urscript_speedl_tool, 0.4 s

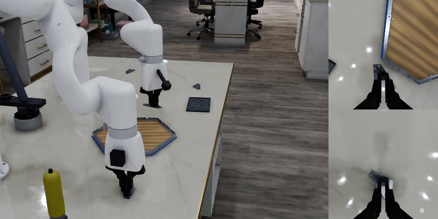R -114 590 879, 0 100 0, 96 0 -28, 7. L -49 532 1347, 0 100 0, -84 0 -54, 7. Camera 620, -1 39 92, 100 2 0

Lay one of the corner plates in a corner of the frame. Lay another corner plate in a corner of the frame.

speedl(in_tool([0.000, 0.000, 0.000, 0.00, 0.00, 0.00]), a=5) # right
rq_move(254) # right
speedl(in_tool([0.080, 0.053, 0.059, 0.01, 0.00, 0.23]), a=5) # left
rq_move(254) # left
